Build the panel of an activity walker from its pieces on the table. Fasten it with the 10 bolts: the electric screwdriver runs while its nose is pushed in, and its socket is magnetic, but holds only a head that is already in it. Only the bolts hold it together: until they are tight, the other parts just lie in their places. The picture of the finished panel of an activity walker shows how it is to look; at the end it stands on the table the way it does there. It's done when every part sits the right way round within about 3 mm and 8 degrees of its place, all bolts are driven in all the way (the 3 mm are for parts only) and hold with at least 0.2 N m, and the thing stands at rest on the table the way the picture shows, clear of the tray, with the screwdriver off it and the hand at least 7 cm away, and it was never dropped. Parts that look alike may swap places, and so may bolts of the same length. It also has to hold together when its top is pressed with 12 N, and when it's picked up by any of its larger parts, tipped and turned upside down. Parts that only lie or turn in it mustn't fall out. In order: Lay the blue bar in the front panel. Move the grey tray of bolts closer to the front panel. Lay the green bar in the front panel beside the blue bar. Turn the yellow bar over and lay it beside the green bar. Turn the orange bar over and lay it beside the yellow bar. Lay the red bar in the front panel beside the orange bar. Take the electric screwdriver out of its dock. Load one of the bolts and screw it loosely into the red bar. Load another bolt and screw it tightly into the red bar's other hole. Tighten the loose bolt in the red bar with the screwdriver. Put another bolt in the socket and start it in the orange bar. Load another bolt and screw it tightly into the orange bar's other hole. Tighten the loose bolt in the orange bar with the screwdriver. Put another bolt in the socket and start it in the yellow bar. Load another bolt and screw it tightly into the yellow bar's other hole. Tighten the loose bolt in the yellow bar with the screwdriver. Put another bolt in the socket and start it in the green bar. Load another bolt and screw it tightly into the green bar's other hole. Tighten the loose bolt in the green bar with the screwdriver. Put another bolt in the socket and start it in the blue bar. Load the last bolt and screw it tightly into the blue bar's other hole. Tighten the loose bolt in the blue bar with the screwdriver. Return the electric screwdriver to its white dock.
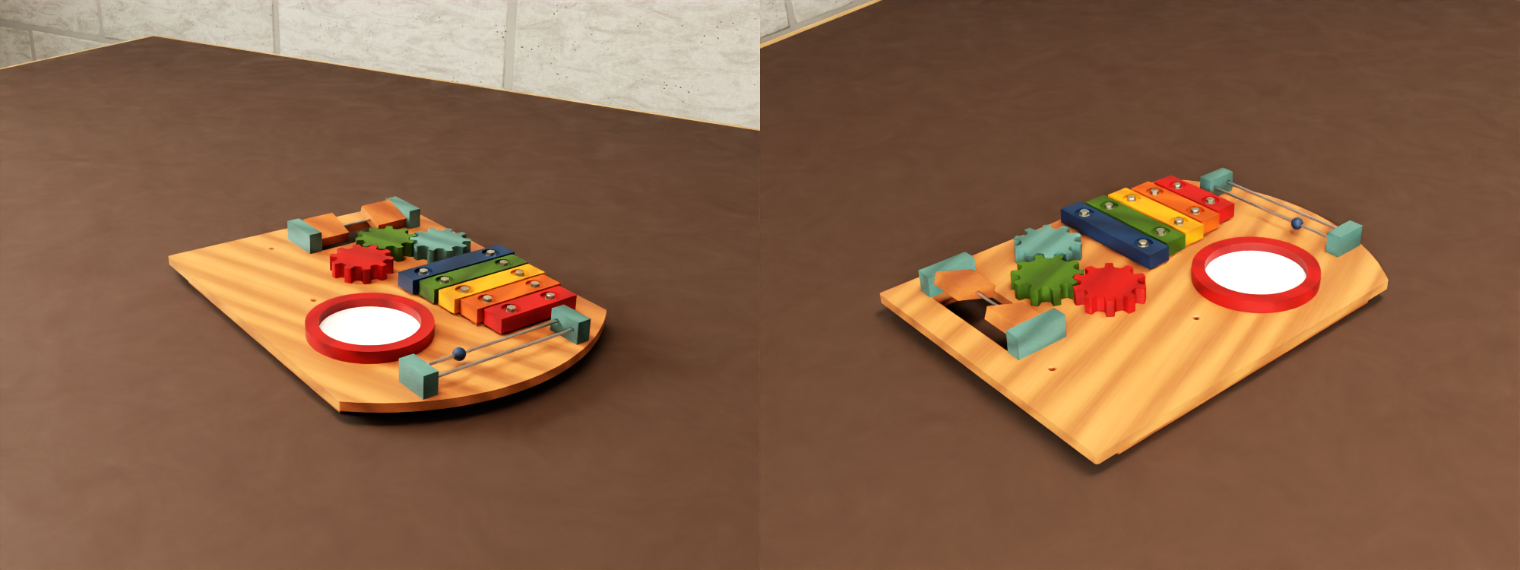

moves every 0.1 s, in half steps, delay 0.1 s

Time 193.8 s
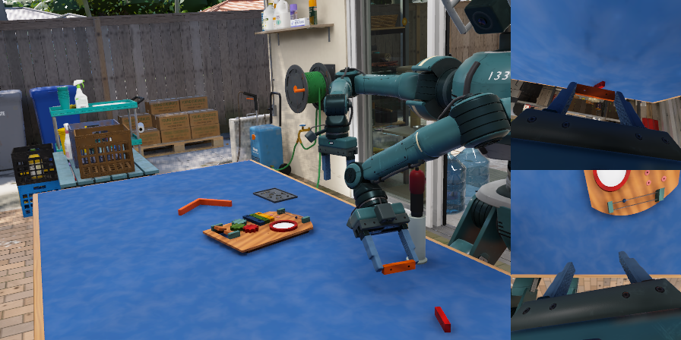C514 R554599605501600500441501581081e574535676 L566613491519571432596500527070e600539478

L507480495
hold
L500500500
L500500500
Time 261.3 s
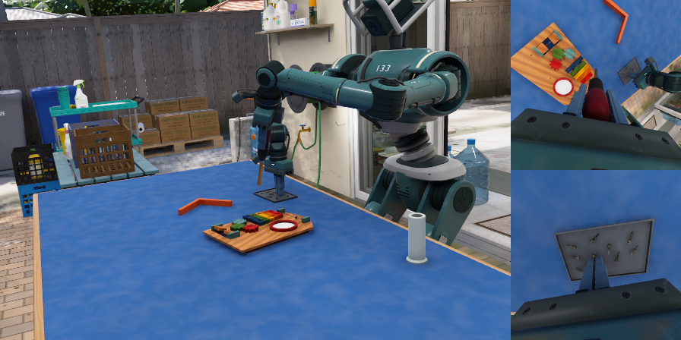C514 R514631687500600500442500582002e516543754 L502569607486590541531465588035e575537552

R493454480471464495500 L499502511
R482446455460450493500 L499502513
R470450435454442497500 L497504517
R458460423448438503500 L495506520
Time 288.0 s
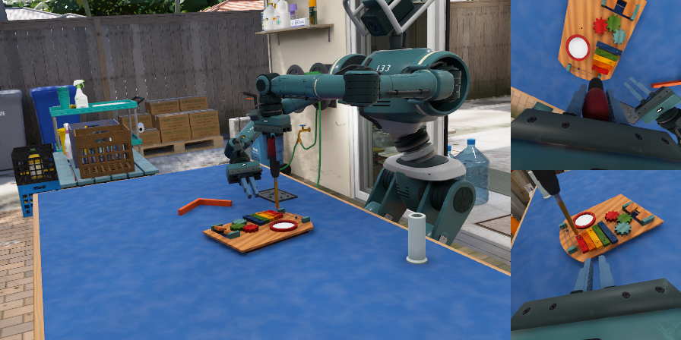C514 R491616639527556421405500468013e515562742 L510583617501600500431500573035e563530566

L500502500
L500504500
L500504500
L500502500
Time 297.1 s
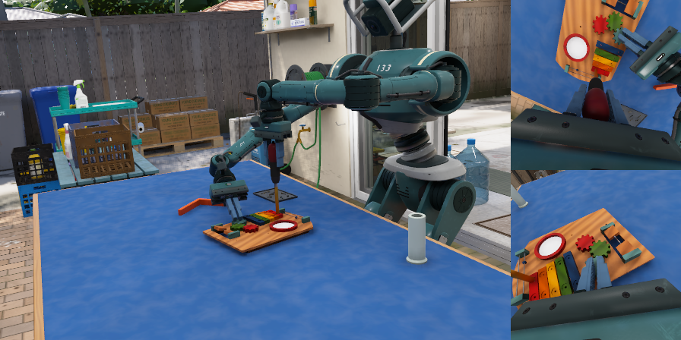C514 R480623606526556421405500468006e513568702 L510587618500600500431500573035e563533566

L498490499
L499480502
L499468502
R502504505 L497464501
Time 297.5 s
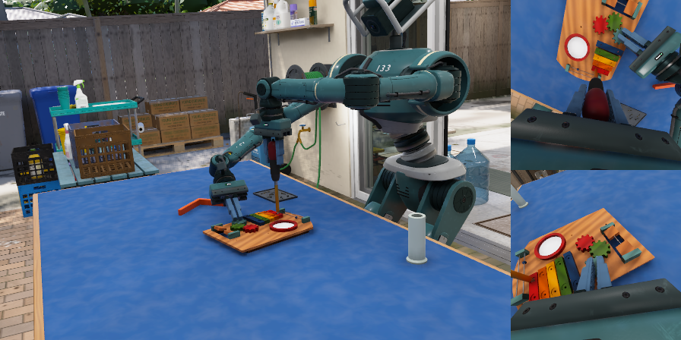C514 R480623606526556421405500468006e513568702 L510585618501600500431500573035e563532566

R500484509 L497464498
R491462532503498502500 L498474499
R486446561504496505500
R497462590510488519500 L502496501
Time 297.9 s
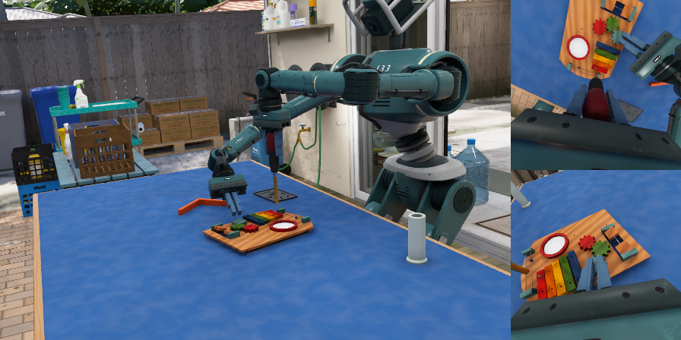C514 R479618610526558423405500467006e511566706 L509579618501600501431500573035e563529566

R515482603516476537503
R529498606521464549500e494446596
R536504608523456552500
R538506607527450550500
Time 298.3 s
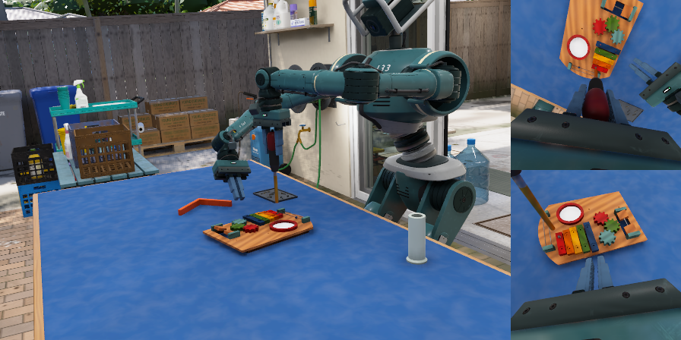C514 R482614631522573435416480450009e508556726 L509579618501600501431500573035e563529566

R540506608531446547500
R541506606530444545500
R543508607530442540500
R542510609533440535500
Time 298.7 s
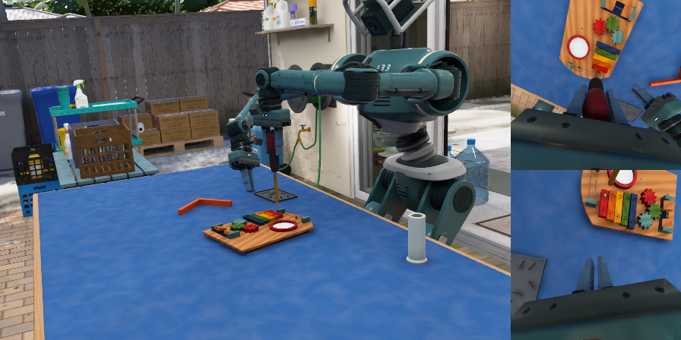C514 R490616654514590458450470419009e510546741 L509579618501600501431500573035e563529566

R538510611535440531505e518466545
R536508610537438528500
R536508610537438523497
R534514598532448516500
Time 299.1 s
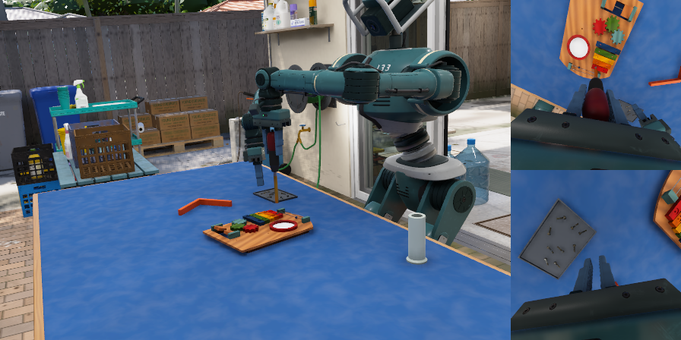C514 R499617679504599489501489401012e516539754 L509579618501600501431500573035e563529566

R530526581525462509500
R524532559513478505500
R517534539506492501500
R510524522
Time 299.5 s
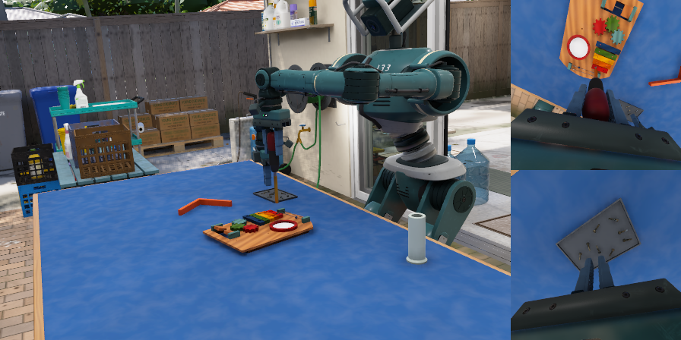C514 R503622692500600500519500402011e519539759 L509579618501600501431500573035e563529566

R505512507
R502502501500500500500
hold
hold
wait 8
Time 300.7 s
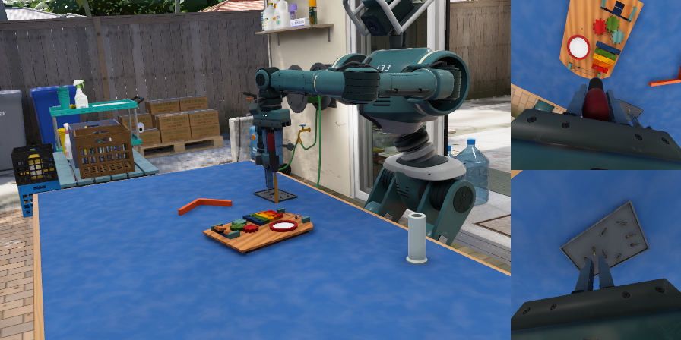C514 R504624693500600501519501402011e520540760 L509579618501600500431500573035e563529566

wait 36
R502502501500496500500
R506504501500492500500
R510506503500490500500
R508506502500488500500
R508506502500488500500
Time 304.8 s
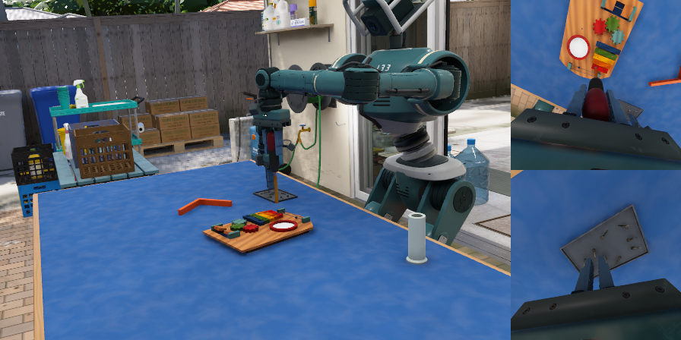C514 R505625694500600501524501403011e520540761 L509579618501600500431500573035e563529566

R508506502500490500500
R510506503500490500500
R511506501500488500500
R511506501500488500500
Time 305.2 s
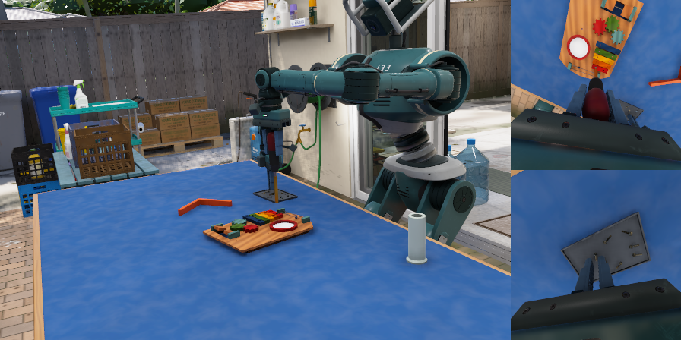C514 R507626694500600501531501405011e521541761 L509579618501600500431500573035e563529566

R510506503500490500500
R507506504500490500500
R507508504500492500500
R506508501500494500500
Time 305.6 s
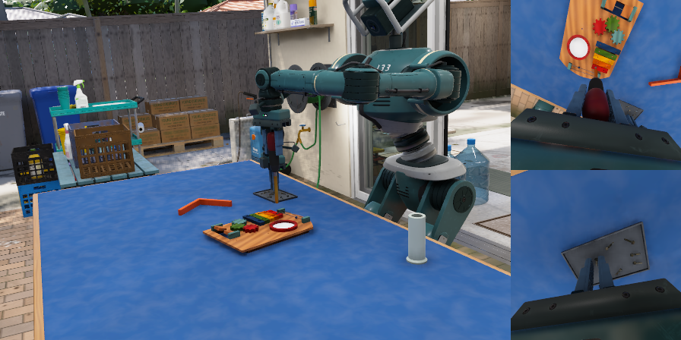C514 R509628695500600501539501408011e521541761 L509579618501600500431500573035e563529566

R503510502
R500510500
R500510500
R500506500
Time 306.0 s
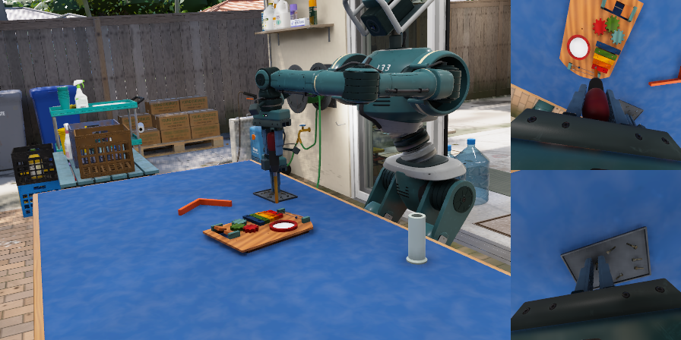C514 R510630695500600501541501409011e521542761 L509579618501600500431500573035e563529566

R500506500
R500506500
R500500500
hold
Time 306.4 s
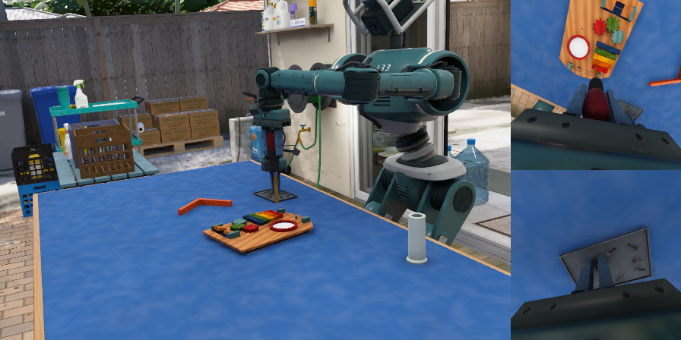C514 R510631695500600501541501409010e521542761 L510579618501600500431500573035e563529566

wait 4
R500500500500500500489
hold
hold
hold
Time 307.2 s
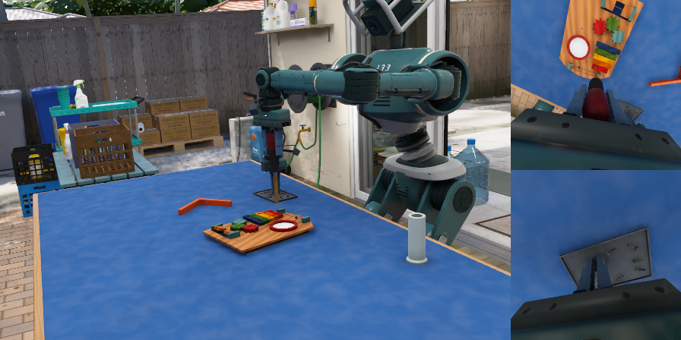C514 R510631695500600501541501409006e521543761 L509579618501600500431500573035e563529566

hold
R502500501
R502500504
R503500506
R502500508500500500515
R502500505500500500504
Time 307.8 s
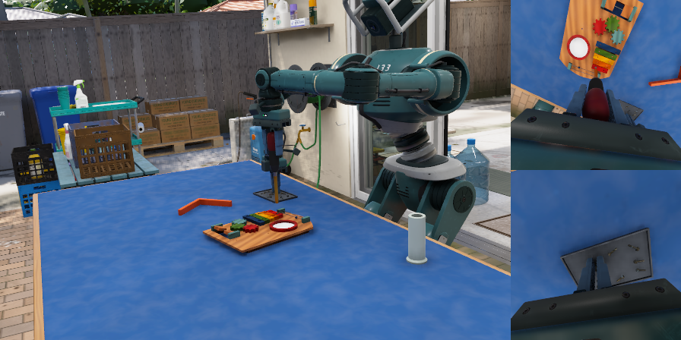C514 R510631696500600501541501409006e521542762 L509579618501600500431500573035e563529566

hold
R495500497
R487500495
R480500491
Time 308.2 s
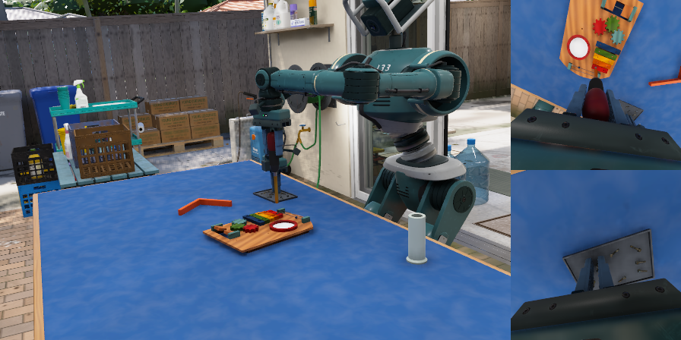C514 R510631696500600501541501409010e522542762 L510579618501600500431500573035e563529566

R478500490
R482500492
R489500496500500500490
hold
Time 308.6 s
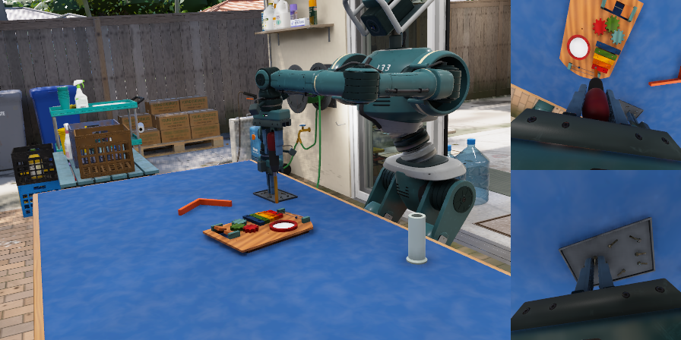C514 R506631694500600501541501409010e520543760 L509579618501600500431500573035e563529566

hold
hold
hold
hold
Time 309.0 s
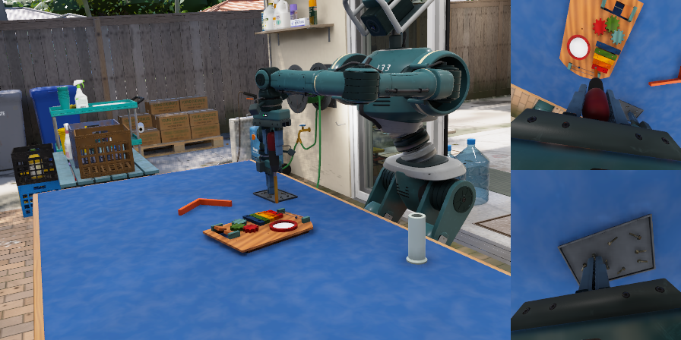C514 R505631694500600501541501409002e520543760 L509579618501600500431500573035e563529566

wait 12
R501494498496506500500 L500498500502504501500
R500478496489520496500 L497496498505514503500
R498462483480538491500 L494494499511526504500
R494450462472554484500 L489494499515536506500
